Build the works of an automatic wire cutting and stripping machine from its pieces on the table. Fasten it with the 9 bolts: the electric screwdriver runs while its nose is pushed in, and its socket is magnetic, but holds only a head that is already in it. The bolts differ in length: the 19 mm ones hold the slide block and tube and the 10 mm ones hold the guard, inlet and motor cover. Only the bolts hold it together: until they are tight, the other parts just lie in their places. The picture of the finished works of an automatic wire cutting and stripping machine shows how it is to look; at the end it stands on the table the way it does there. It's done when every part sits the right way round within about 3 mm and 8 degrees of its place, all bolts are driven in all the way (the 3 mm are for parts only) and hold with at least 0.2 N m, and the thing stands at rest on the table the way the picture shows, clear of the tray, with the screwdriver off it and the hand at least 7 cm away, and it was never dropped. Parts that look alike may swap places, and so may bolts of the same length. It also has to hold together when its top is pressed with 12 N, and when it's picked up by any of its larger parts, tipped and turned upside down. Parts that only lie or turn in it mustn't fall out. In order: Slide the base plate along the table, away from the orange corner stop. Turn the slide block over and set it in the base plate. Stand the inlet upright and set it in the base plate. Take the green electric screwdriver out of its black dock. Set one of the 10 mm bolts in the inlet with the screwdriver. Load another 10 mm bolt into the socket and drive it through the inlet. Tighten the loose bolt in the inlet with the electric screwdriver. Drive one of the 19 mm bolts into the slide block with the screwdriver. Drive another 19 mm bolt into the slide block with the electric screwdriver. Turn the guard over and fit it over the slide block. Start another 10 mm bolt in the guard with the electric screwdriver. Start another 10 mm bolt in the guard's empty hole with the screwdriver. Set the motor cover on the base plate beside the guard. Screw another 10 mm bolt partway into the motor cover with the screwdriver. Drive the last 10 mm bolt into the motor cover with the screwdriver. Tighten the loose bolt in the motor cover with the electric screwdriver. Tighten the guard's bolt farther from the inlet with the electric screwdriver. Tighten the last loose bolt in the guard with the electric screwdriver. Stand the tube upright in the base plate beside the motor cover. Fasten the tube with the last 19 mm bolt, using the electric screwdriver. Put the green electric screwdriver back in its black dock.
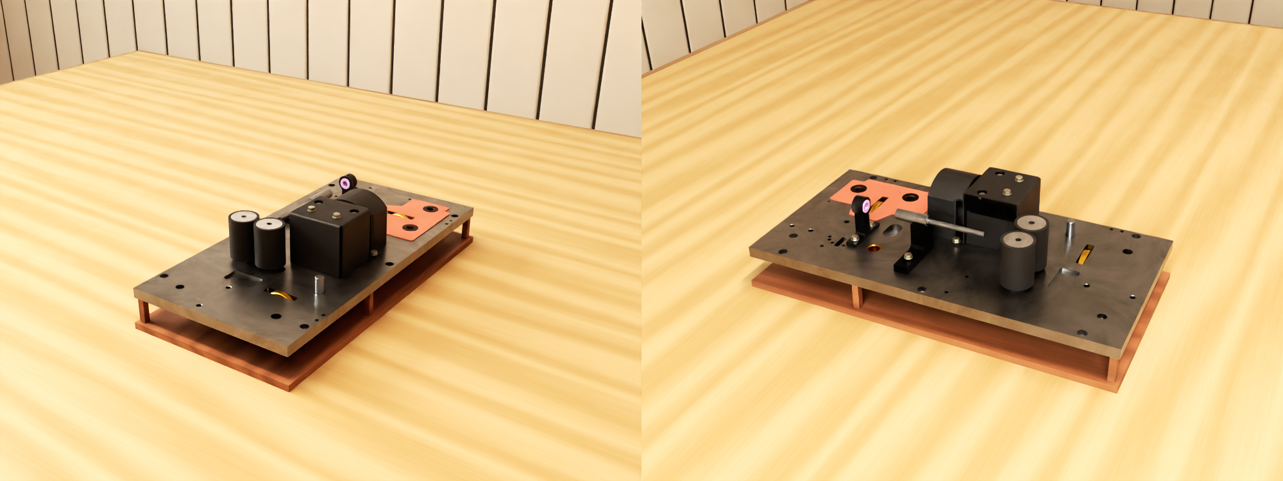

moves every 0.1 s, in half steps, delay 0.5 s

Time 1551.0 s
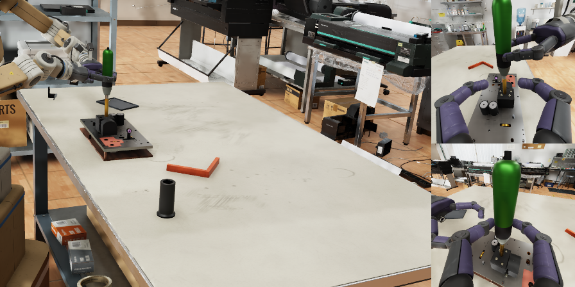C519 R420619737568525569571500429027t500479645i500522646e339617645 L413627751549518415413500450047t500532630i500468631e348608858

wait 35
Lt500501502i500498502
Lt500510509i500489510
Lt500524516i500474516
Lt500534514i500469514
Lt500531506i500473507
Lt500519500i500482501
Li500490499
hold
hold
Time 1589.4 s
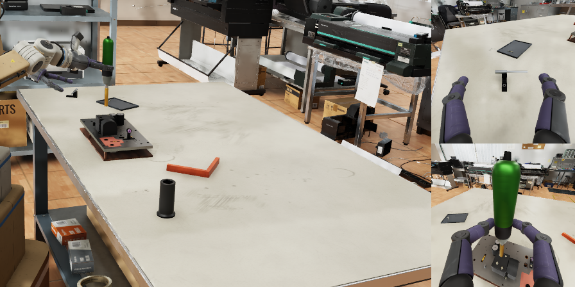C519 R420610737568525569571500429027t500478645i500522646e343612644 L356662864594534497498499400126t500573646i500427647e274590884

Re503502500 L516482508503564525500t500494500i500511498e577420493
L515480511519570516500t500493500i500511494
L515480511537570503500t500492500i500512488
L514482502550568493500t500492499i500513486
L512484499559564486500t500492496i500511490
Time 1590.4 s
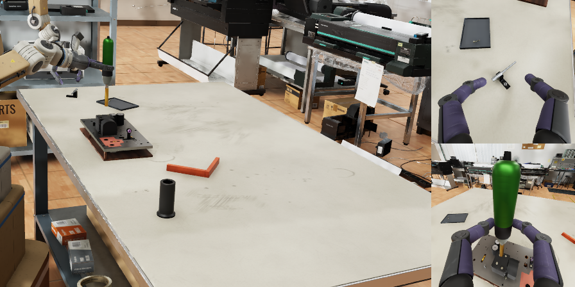C519 R420610737568525568571500429027t500478645i500522646e343612644 L361657866547571448428497431065t500547646i500465636e321552890

L502492496548528497500t500495498e496480491
L502494499534520500500t500495500e496490498
L502494499519510499500t500495500
L500496497507502500500t500494499i500503499
Lt500494498i500506497
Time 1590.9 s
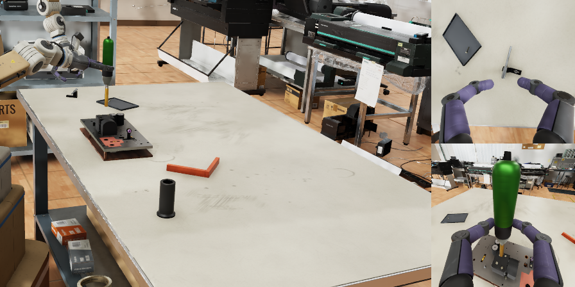C519 R420610737568525569571501429027t500478645i500522646e343612644 L363656866537591479408533482037t500531632i500477630e336536879

Lt500499500i500499500
L497496500t500502501i500498501
hold
hold
hold
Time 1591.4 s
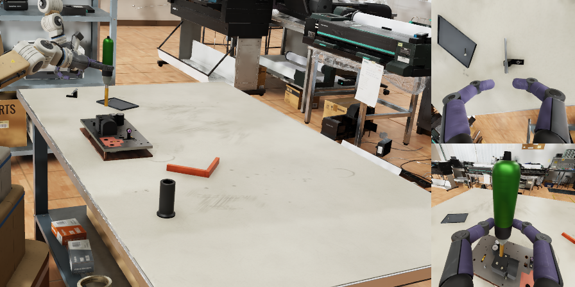C519 R420610737568525569571500429027t500478645i500522646e343613644 L364655867537593498407537505027t500522630i500479631e335534878

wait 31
L499502498
L500508497
L503518498
L506528498
L508534497500502497500
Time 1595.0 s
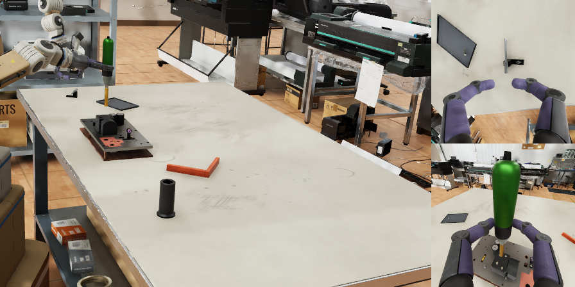C519 R420610737568525569571500429027t500478645i500522646e343613644 L364655867536593498407536505027t500522630i500479631e335534878

L506534495
L506528498
L503522500e501528509
L502514499e493520510
L499508498e488516511
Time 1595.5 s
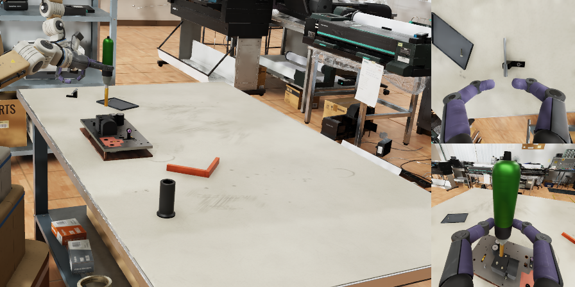C519 R420610737568525569571500429027t500478645i500522646e343613644 L366660867536593498407536505027t500522630i500479631e336538879

L499502498
hold
L499498498
L499496498t500498500i500501500
Lt500494500i500505500
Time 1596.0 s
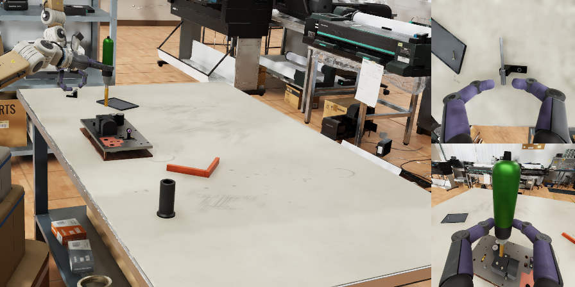C519 R420610737568525569571500429027t500478645i500522646e343613644 L367667866537593498407537506027t500522630i500479631e336547883

hold
Li500505500
Lt500497500i500505500
Li500505500
Lt500497500i500505500
Lt500497500i500505500
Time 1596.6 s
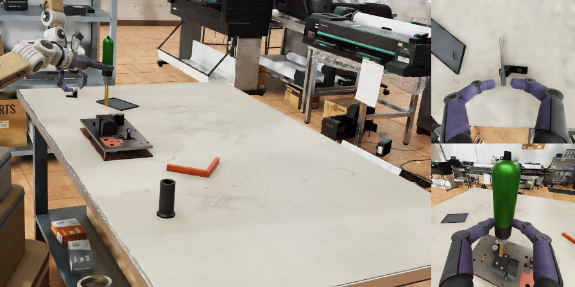C519 R420610737568525569571500429027t500478645i500522646e343613644 L367667866537593498407537506021t500519630i500481631e335548883

Lt500496500i500505500
Lt500496500i500505500
Lt500500499i500501499
Lt500497497i500508495
Lt500493494i500513491
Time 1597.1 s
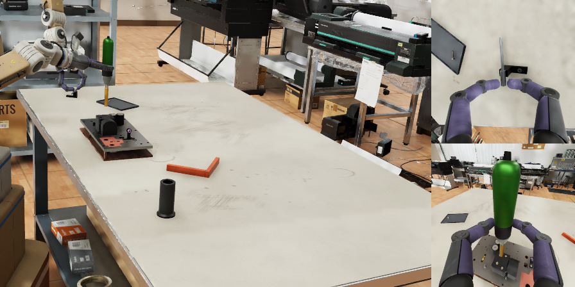C519 R420610737568525569571500429027t500478645i500522646e343613644 L367667866537593498407537506009t500514630i500488631e335548883

Lt500490493i500515489
Lt500490494i500515490
Lt500490494i500516489
hold
hold
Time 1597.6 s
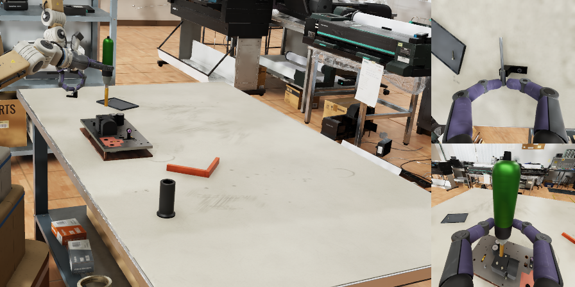C519 R420610737568525569571500429027t500478645i500522646e343613644 L367667866537593498407537506006t500513630i500490631e335548883

Li500517489
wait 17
Li500517488
hold
Lt500490495
hold
hold
hold
hold
hold
Ri500459476
hold
hold
Rt500527488i500460477 L499494498
L499488498
L505476494499500496500
L513464491495500489500
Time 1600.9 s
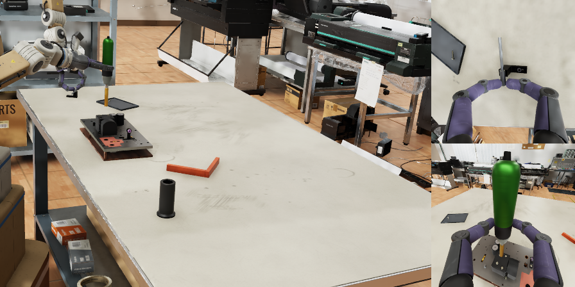C519 R420610737568525569571500429027t500478645i500522646e343613644 L367667866537593498407537506006t500513630i500490631e335548883

L529452486489502478500
L544446483485502469500t500489493i500514492
L558440475481504457500t500491495i500510495
L497498500501500502500e504500499
L470522510i500511494
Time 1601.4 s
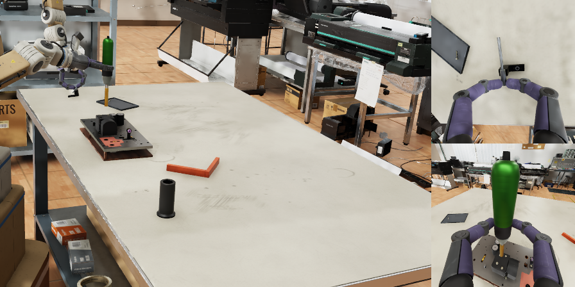C519 R420610737568525569571500429027t500478646i500521645e343613644 L368664866539592497408539506004t500513631i500492630e334546883

Lt500491494i500512493
hold
hold
hold
hold
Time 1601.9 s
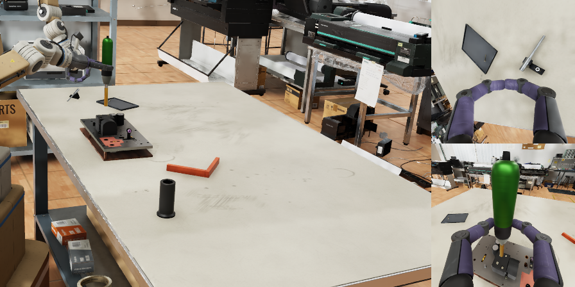C519 R419610737568525569571500429027t500478646i500521645e343613644 L374658864549586491413550504000t500508629i500497628e326544886

Ri500460478
hold
hold
hold
hold
hold
